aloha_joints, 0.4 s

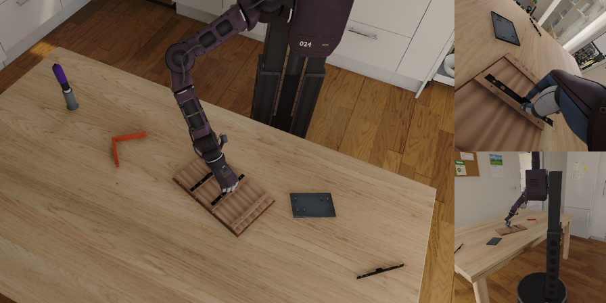R joints 54 60 -105 87 102 -10 -40, 419 -254 60, -1 0 -100, 69 73 -1, 0, tips 13 31 104, 14 48 106, 5 36 58, -8 34 52, -18 34 47. Torso joints 792. Base. Camera 1164 -323 1208, -62 5 -79, 0 100 6
[0.948, 1.054, -1.837, 1.516, 1.788, -0.166, -0.696, 0.00, 0.013, 0.031, 0.104, 0.014, 0.048, 0.106, 0.005, 0.036, 0.058, -0.008, 0.034, 0.052, -0.018, 0.034, 0.047, 0.792, 0.000, 0.000, 0.000]

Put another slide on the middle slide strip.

[0.850, 1.019, -1.742, 1.443, 1.858, -0.172, -0.817, 0.00, 0.014, 0.034, 0.103, 0.014, 0.044, 0.105, 0.005, 0.036, 0.058, -0.008, 0.034, 0.052, -0.018, 0.034, 0.047, 0.792, 0.000, 0.000, 0.000]
